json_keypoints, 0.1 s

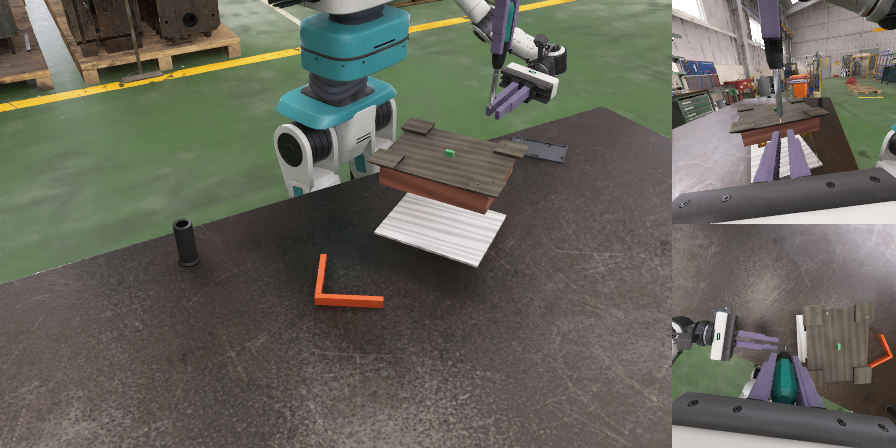R 453 -1 369, 3 0 -100, 3 -100 0, 27. L 449 29 207, -1 -98 -19, -100 0 6, 13. Base. Camera 1045 -1125 802, -56 58 -59, 72 69 0
{"right": {"points": [450.3, -0.6, 488.5, 452.6, 22.4, 368.5, 454.1, -24.4, 368.7]}, "left": {"points": [450.7, 146.7, 229.3, 432.6, 28.9, 207.7, 465.3, 28.8, 205.7]}, "base": [0.0, 0.0, 0.000]}

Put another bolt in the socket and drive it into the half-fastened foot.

{"right": {"points": [460.5, -15.8, 492.9, 461.0, -6.3, 372.9, 465.6, -25.7, 373.0]}, "left": {"points": [456.6, 166.3, 229.9, 435.7, 53.1, 193.0, 463.7, 53.6, 186.7]}, "base": [0.0, -0.1, 0.000]}
